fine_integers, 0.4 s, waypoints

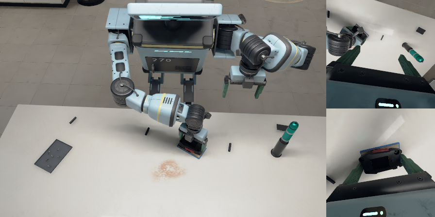R 480 107 40, -3 2 -100, 52 86 0, 103. L 444 265 336, 0 0 -100, 0 100 0, 110. Base. Camera 1127 16 1073, -63 -4 -78, -6 100 0
48044,10665,4019,-8360,-29926,-156,10318,44400,26450,33614,-18,31405,-22,11000,0,0,0

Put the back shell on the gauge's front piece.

47946,10760,3579,-8377,-29916,-163,9327,44391,26466,33594,-17,31406,-24,11000,-8,6,0
